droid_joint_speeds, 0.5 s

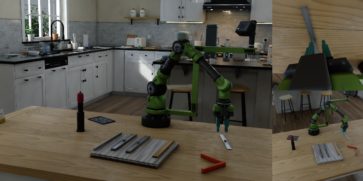R joints -54 32 13 99 -25 58 42, 195 392 828, 0 -1 -100, 23 -97 1, 30. Camera 1947 514 1327, -93 -31 -18, -31 95 2

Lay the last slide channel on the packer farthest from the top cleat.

[0.05, 0.12, 0.17, -0.07, -0.16, 0.00, 0.16, 0.68]
